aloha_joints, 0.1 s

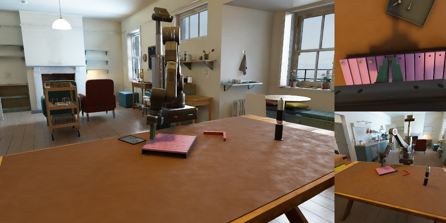R joints 37 56 90 -14 36 114, 407 -378 55, -9 -11 -99, -66 75 -3, 6. Torso joints 490. Base. Camera 1463 -921 415, -84 51 -19, 52 85 -1
[0.639, 0.976, 1.563, -0.245, 0.623, 1.983, 0.05, 0.490, 0.000, 0.000, 0.000]

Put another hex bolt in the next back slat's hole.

[0.611, 0.990, 1.574, -0.365, 0.634, 2.109, 0.00, 0.490, 0.000, 0.000, 0.000]
